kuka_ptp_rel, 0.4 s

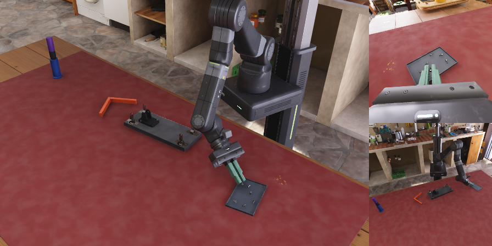R joints -31 59 86 92 48 43, 440 425 41, -4 84 -53, 100 4 -1, 6. Torso joints 438. Base. Camera 1079 1170 971, -40 -70 -59, -87 50 0

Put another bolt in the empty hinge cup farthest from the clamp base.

PTP_REL {A1 -0.09, A2 -5.77, A3 2.42, A4 -6.13, A5 -2.29, A6 6.15}
GRIP(0.0)
